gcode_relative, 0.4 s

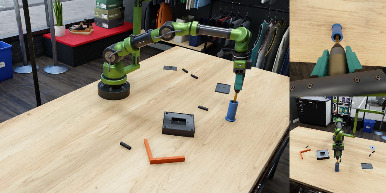R 583 173 182, 13 4 -99, -28 96 0, 39. Camera 931 -1024 732, -51 72 -48, 80 60 5

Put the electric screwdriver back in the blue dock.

G91 G1 X-0.4 Y0.3 Z-43.7 A0.0 B0.0 C0.0 S28.9
